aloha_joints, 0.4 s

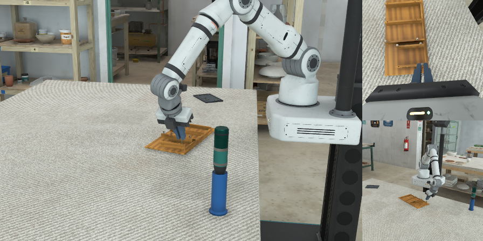R joints -40 50 90 -16 68 157, 476 278 825, -18 -48 -86, -95 30 3, 6. Torso joints 480. Base. Camera 301 1738 1335, 11 -95 -30, -99 -12 1
[-0.702, 0.873, 1.577, -0.272, 1.182, 2.735, 0.05, 0.480, 0.000, 0.000, 0.000]

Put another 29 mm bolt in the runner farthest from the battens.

[-0.701, 0.881, 1.576, -0.273, 1.175, 2.737, 0.00, 0.480, 0.000, 0.000, 0.000]
